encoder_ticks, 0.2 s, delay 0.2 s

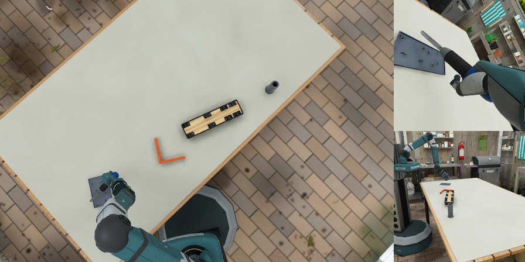R joints -37 51 123 -36 -19, 448 300 68, 21 -9 -97, 61 79 6, 0, tips 36 62 103, 20 35 71, 6 35 70. Torso joints 710. Base. Camera 432 -86 1386, 11 -3 -99, -22 -98 1
1623,2631,3448,1635,1830,0,36,62,103,20,35,71,6,35,70,710,0,0,2048

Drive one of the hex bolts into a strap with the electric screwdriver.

1628,2633,3446,1640,1845,0,34,65,101,21,45,57,6,45,52,710,0,0,2048
